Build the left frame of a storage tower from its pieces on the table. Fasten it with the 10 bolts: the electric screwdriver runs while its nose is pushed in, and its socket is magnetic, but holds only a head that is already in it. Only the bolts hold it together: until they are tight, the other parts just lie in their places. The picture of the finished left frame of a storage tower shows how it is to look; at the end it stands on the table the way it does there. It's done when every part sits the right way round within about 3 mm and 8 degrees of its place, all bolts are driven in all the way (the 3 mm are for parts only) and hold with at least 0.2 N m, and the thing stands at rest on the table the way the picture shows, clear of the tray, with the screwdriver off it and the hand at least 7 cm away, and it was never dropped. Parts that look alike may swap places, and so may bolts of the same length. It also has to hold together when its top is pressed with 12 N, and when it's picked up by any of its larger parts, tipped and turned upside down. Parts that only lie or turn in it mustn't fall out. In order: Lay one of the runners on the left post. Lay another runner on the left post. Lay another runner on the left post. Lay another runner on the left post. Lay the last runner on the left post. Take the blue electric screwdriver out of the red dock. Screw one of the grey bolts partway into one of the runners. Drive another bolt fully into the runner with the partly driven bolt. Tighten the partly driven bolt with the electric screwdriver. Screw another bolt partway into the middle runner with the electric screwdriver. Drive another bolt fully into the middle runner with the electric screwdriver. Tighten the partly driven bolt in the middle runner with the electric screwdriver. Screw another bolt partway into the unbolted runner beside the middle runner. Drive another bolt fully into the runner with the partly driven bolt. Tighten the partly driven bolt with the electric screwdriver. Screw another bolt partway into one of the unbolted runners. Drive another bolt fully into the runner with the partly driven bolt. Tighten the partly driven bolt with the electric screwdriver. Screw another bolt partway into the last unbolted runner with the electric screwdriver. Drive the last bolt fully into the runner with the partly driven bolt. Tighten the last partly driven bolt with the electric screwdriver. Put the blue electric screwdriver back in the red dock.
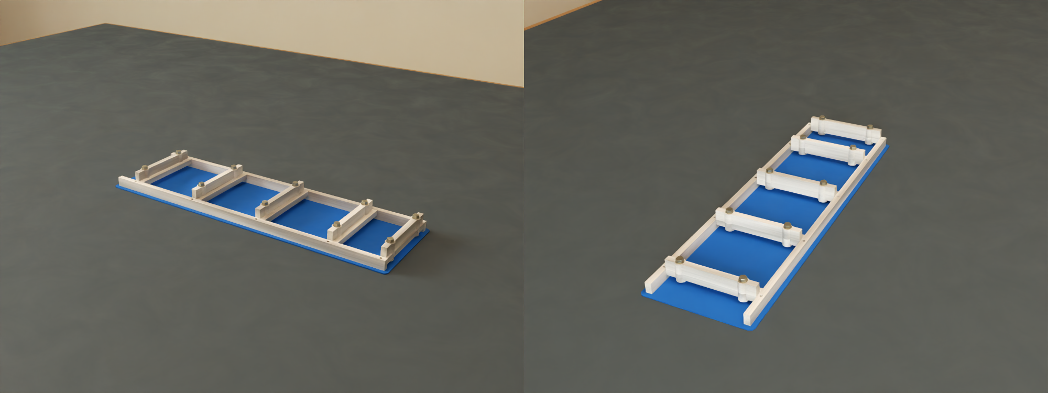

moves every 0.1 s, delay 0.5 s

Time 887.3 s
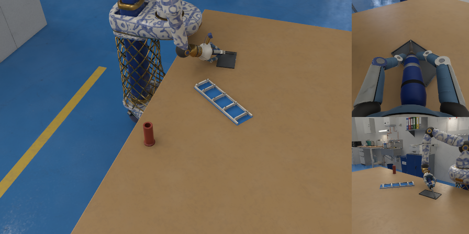C544 R559748625578541548527546416020t500483645i521510646m490509645e492644602

R500499501514508510500t502529482i464479472
R500499501514508510500t502529482
R500499501515508510500t502529482i464478471
R501499501515509510500t502529482
R501499501514509510500t502529482
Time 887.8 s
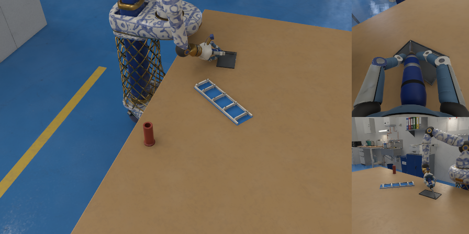C544 R559747625578541547514561422020t500483645i521510646m490509645e494643602

R501499501514508510500t502529482
R501499501514508510500t502529482
R501499501514508510500t502529482
R500499501514508510500t502529482
R501499501514508510500t502529482
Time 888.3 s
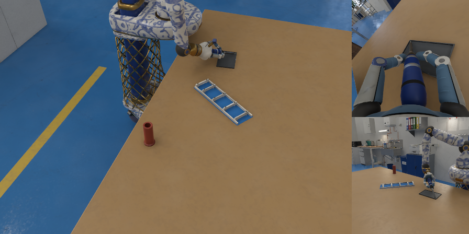C544 R559747626578541547492581442020t500483645i521510646m490509645e497642603

R501499501514508510500t502529482
R501499501514509510500t502529482
R501499500514509510500t502529482
R501499500514508510500t502529482
R501499500514508510500t502529482
